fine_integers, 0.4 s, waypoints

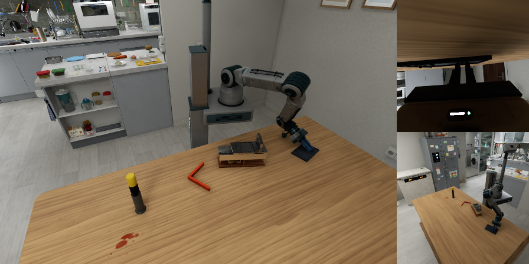R 468 -309 18, 50 -71 -50, 82 57 0, 11. Base. Camera -274 -1138 811, 9 80 -59, 99 -12 -2
46809,-30896,1761,9938,18986,-5771,1112,0,0,0

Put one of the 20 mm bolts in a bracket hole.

46824,-30909,1959,9950,19071,-5788,11,15,-2,2
